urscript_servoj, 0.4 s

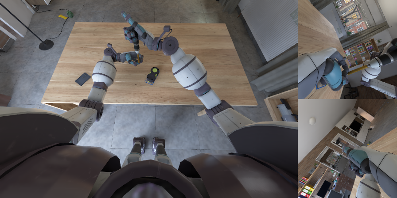R joints 39 23 -40 109 95 -36 41, 558 169 1158, -42 91 5, 91 42 -1, 0, tips 85 117 98, 32 49 81, 7 45 73. L joints 34 16 -10 69 109 -98 10, 591 90 947, -74 -66 10, -65 75 14, 0, tips 18 -54 132, 29 -62 135, 9 -56 80. Torso joints 550. Base. Camera 109 3 1504, 36 2 -93, 6 -100 0
servoj([0.6737, 0.3964, -0.6922, 1.9083, 1.6576, -0.6282, 0.7240]) # right
rq_move(255) # right
set_thumb([0.085, 0.117, 0.098]) # right
set_index([0.032, 0.049, 0.081]) # right
set_middle([0.007, 0.045, 0.073]) # right
servoj([0.5985, 0.2818, -0.1772, 1.2041, 1.8947, -1.7144, 0.1789]) # left
rq_move(255) # left
set_thumb([0.018, -0.054, 0.132]) # left
set_index([0.029, -0.062, 0.135]) # left
set_middle([0.009, -0.056, 0.080]) # left
set_torso([0.550])
set_base([0.000, 0.000, 0.0000])

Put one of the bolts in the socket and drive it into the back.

servoj([0.6681, 0.3942, -0.6888, 1.9035, 1.6676, -0.6306, 0.7071]) # right
set_thumb([0.084, 0.118, 0.099]) # right
set_index([0.032, 0.051, 0.078]) # right
set_middle([0.007, 0.048, 0.069]) # right
servoj([0.5969, 0.2835, -0.1767, 1.2107, 1.8946, -1.7126, 0.1825]) # left
rq_move(254) # left
set_thumb([0.025, -0.063, 0.128]) # left
set_index([0.030, -0.052, 0.129]) # left
set_middle([0.009, -0.056, 0.078]) # left
